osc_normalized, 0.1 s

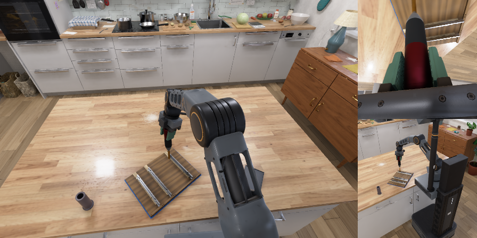R 562 177 236, -16 21 -96, -80 -60 0, 35. Base. Camera 24 161 829, 73 -5 -68, -7 -100 0

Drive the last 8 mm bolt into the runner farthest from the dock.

[0.032, -0.009, -0.024, 0.000, 0.000, 0.000, 0.47, 0.000, 0.000, 0.000]
